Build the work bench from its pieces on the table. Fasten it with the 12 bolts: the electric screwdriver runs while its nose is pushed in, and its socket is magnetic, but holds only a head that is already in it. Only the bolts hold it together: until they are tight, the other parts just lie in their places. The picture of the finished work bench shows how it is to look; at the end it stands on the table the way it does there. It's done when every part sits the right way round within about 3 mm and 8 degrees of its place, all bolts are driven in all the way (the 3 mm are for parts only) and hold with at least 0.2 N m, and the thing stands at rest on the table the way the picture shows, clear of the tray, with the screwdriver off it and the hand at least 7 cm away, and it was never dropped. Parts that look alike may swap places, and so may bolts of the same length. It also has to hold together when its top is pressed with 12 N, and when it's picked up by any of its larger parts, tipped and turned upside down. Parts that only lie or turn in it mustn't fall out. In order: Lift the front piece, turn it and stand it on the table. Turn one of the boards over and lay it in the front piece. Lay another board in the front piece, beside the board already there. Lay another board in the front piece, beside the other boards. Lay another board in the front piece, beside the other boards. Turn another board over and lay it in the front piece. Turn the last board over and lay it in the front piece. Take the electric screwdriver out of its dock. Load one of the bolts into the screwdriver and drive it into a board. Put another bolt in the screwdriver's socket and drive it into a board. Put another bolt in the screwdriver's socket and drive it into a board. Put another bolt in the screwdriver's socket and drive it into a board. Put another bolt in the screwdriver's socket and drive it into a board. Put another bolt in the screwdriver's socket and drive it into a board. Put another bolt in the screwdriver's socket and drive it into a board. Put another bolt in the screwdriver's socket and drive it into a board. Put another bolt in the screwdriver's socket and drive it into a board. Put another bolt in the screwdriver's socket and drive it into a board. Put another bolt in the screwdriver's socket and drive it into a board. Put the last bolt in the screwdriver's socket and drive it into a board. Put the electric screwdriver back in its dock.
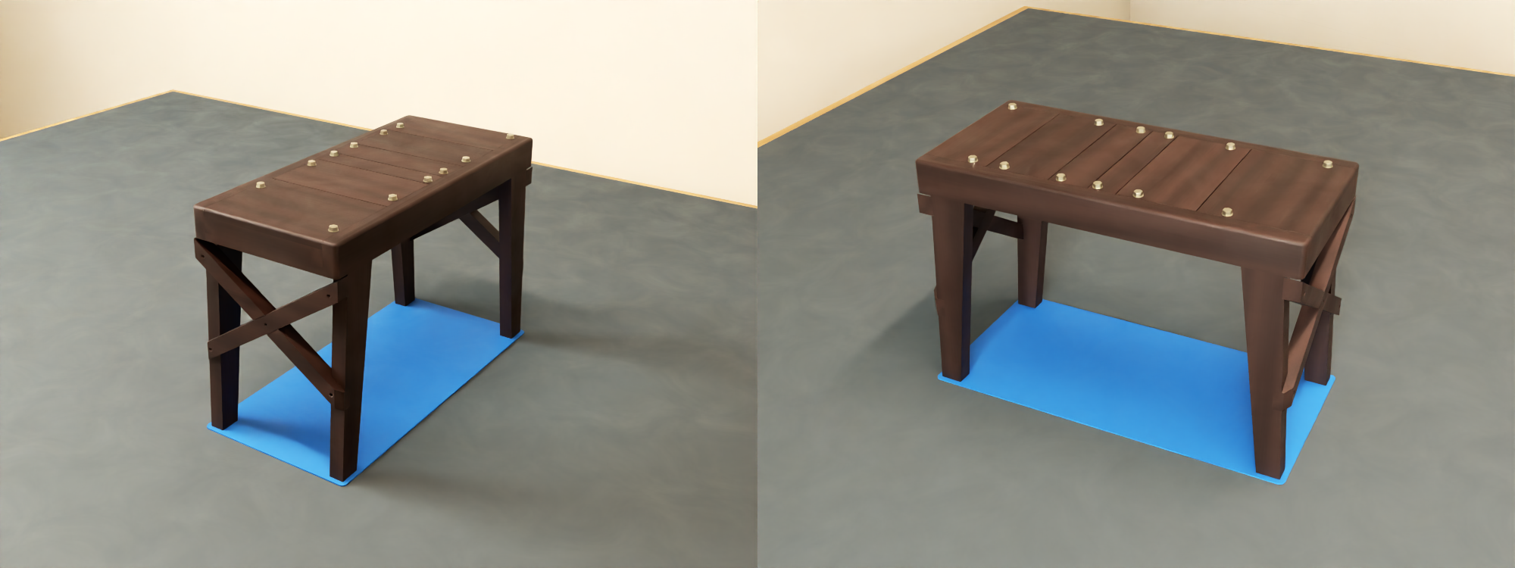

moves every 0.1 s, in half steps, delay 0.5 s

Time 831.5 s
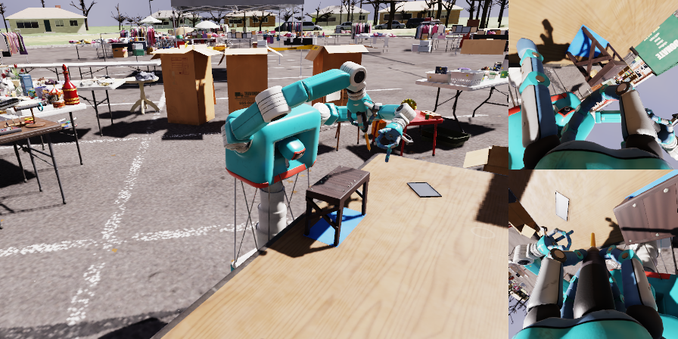C523 R595591561530591529410516541028t500480622i521500623m500521622r480500622e512562527 L633628602443560444570500428000t500505611i589500614m500495610r409500613e651609702

R446502421487514515500t501523487m504468479 L501472533537500460500t500504500i503500497m500496500
R450504426491512509500t501523487m504468479e463500483 L502470538533500465500t500501500i503500497m500498500
R457510437494510505500t501523487m504468479 L502472538526500472500t500503500i503500497m500497500
R465514453495508504500t501523487m504468479 L501474533520500480500i507500494e495470494
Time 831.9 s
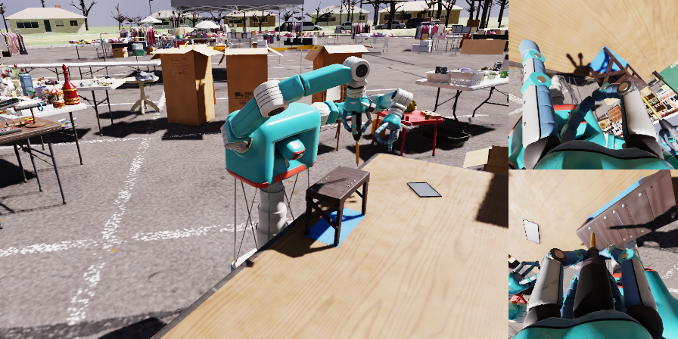C523 R584593543509599510412503548028t500480622i521500623m500521622r480500622e509559528 L634625608465587466570500428002t500508612i589500615m500492611r405500609e652599694

R478516469498506503500t501523487m504468479 L500482527514500488500t500501500m500499500
R487516481t501523487m504468479 L500488520507502493500i506500495e493478510
R493512493t501523487m504468479 L501492513i502500498
R496506499t501523487m504468479 L498492506500500500500
